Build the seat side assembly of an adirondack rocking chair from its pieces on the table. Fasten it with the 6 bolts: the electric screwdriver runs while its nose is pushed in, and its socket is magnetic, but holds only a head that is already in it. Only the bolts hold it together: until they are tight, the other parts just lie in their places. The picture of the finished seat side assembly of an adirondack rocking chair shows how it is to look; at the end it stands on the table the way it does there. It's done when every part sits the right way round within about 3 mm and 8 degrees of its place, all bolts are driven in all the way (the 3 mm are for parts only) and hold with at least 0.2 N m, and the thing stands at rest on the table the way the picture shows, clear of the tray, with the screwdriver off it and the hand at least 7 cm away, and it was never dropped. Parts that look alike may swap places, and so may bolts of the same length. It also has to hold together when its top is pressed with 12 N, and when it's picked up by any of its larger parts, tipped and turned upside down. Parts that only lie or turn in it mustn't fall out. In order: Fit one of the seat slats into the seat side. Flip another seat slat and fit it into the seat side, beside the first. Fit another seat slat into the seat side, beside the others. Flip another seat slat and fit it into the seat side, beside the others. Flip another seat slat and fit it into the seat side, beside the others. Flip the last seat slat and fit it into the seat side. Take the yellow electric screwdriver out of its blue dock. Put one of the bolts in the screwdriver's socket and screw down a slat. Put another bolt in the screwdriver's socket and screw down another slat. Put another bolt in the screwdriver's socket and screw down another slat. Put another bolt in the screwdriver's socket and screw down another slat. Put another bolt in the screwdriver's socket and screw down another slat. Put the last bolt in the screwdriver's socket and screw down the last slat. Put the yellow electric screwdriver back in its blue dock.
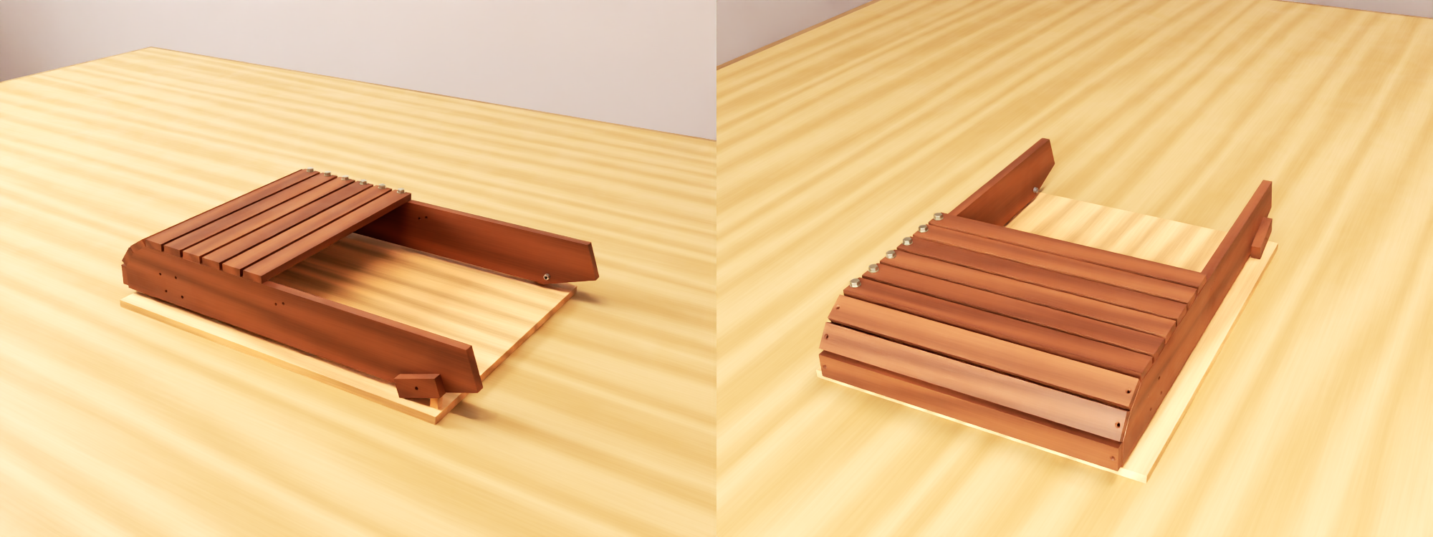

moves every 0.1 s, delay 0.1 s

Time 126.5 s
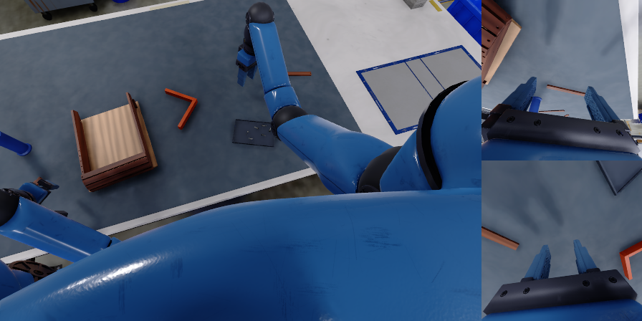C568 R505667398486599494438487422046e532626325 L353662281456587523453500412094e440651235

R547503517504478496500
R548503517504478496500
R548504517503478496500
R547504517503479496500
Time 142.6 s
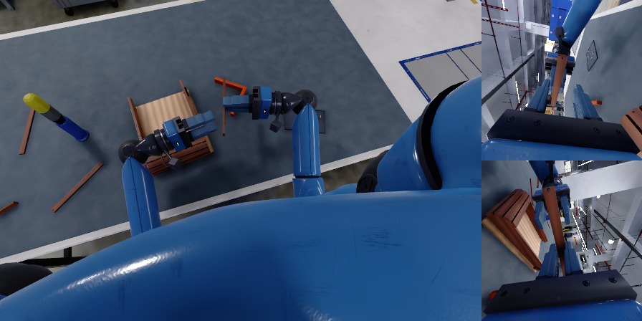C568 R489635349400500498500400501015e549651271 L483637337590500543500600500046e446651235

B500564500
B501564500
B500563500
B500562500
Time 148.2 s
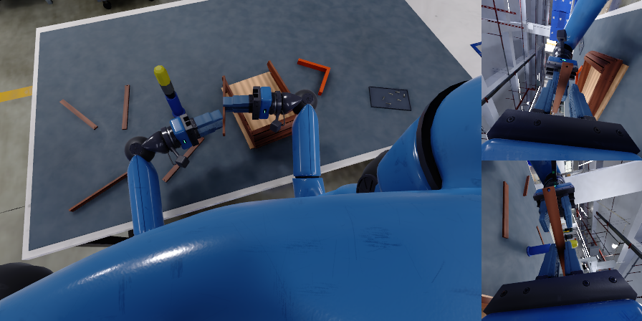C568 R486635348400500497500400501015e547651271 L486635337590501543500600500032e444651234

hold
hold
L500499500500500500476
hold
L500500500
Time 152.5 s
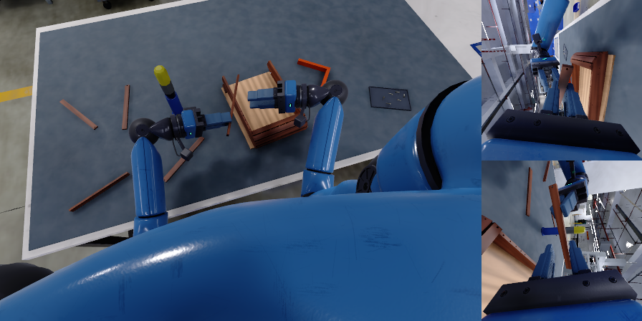C568 R507637355403524508475403492030e549650276 L492641339594522526473595517015e443650248

R550509531513514466500 L526516510513520523500
R551508530512515466500 L525515509513521522500
R553506530511516466500 L524515509512522522500
R554505530511516466500 L524515510512522521500
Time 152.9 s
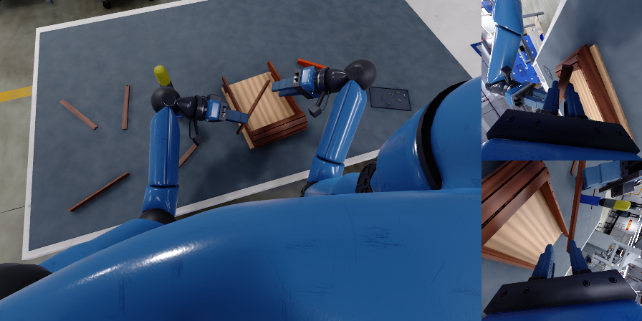C567 R530644372430563534430430486030e554652288 L505651348586551506452574547015e448648270

R553504529510517467500 L524515511511522520500
R551502528509517468500 L523514510510522518500
R547501525508516470500 L520512509509520516500
R539501520506514476500 L515509507507516513500
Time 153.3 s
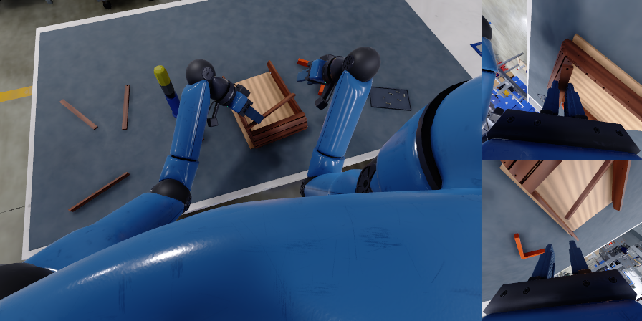C567 R554646385478579556404473499030e554651292 L516658353565575490455550574015e458639286

R527500513504510483500 L510505505505510509500
R516498508503506490500 L506503503503506505500
R506498504502503495500
R501499501
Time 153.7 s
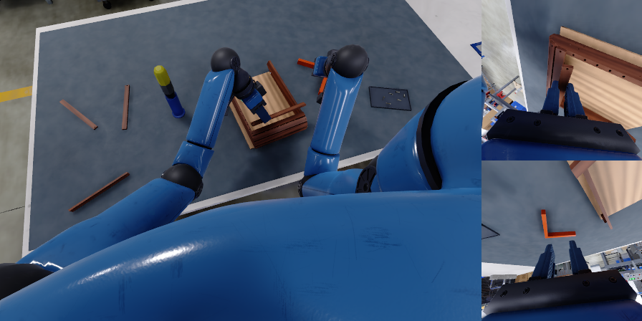C567 R566646392508577563401499514030e552651293 L521661355551585485463537585015e465633292

hold
hold
hold
hold
hold
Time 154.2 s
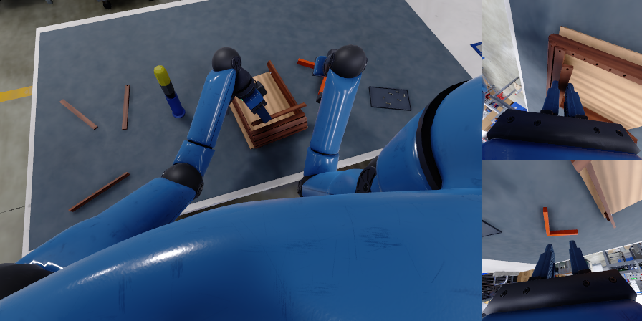C567 R567646392510577563401500514030e552651293 L521661355551585485463537585015e465633292

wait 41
L499501500
L498502499
L496504498499500500500
L494505497
L494506497499500499500
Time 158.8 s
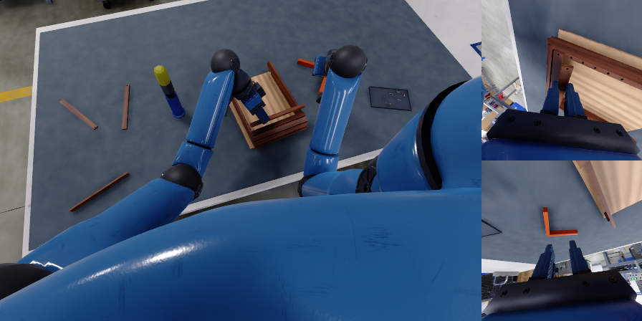C567 R567646392510577563401500514030e552651293 L520662355551585485463538585015e465634292

L497505498499500499500
L499504499
R500500500 L499503499
L500502500
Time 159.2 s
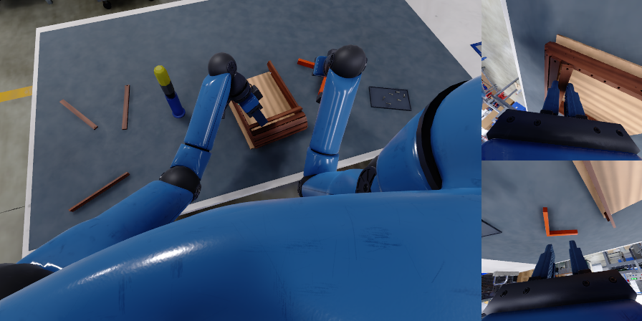C568 R566644387510577563401500515030e551648288 L517662350552584483464539585015e462632287

hold
L500499500500500500514
L500500499500500500509
hold
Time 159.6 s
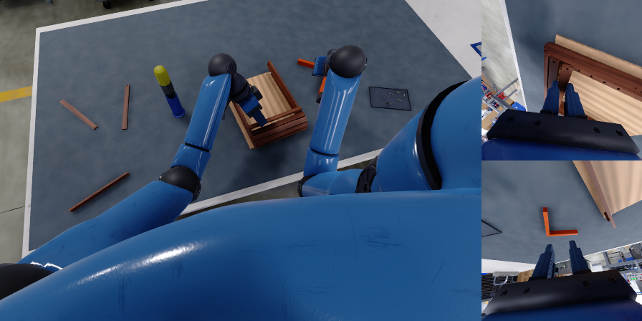C567 R567646392510577563401500514030e552651293 L518665354552584484463539584015e463635290

hold
L500499500
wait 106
L499499500
L498496501
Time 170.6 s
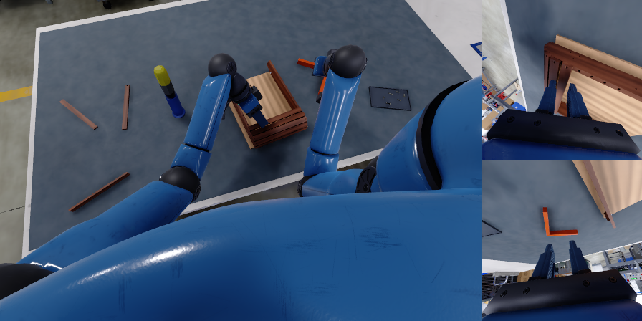C567 R567646392510577563401500514030e552651293 L518665354552584484463539584024e463635290

L494493501
L488489501501499500500
L479488501502497501522
L470491499503495502500
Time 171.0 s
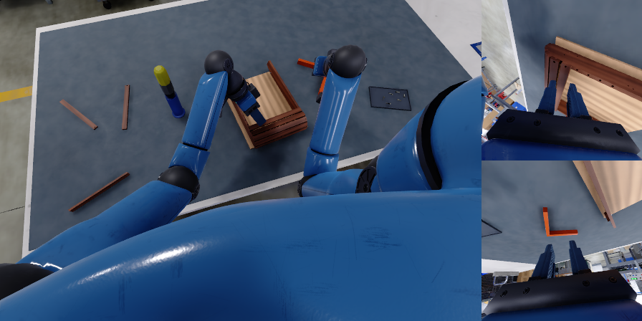C567 R567646392510577563401500514030e552651293 L515662355552584485463538584024e462635291

L464496497504493502500
L460502495505492503500
L458506493505492504500
L458507490505492504500
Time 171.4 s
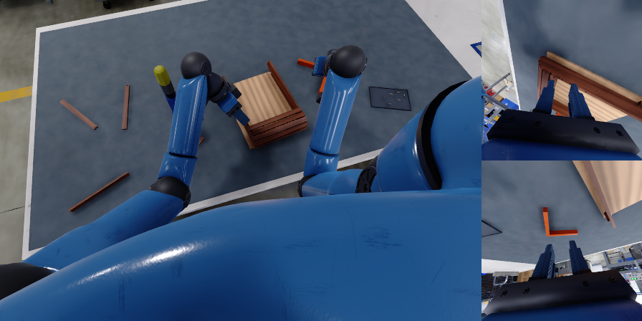C567 R567646392510577563401500514030e552651293 L500660353550587495453531582037e455640284

L459508487506491504500
L460508485505491504500
L461508483505492504500
L462508482505492504500
